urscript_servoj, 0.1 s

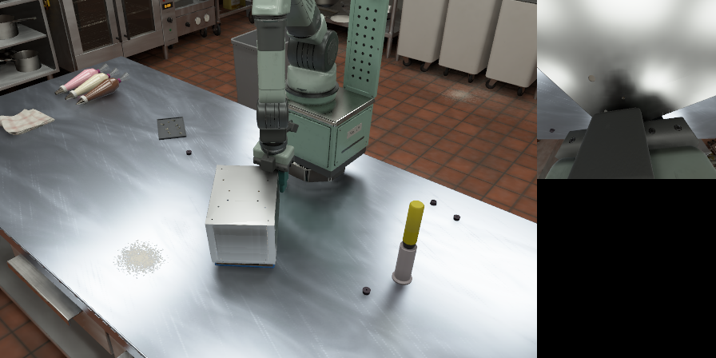R joints -13 37 9 134 -20 18 22, 291 78 119, -11 -6 -99, 30 -95 2, 39. Camera 1136 790 892, -62 -54 -57, -66 75 0
servoj([-0.2330, 0.6385, 0.1522, 2.3355, -0.3475, 0.3194, 0.3926])
rq_move(149)

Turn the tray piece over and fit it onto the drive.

servoj([-0.3153, 0.6470, 0.0576, 2.4068, -0.3864, 0.1419, 0.4421])
rq_move(175)
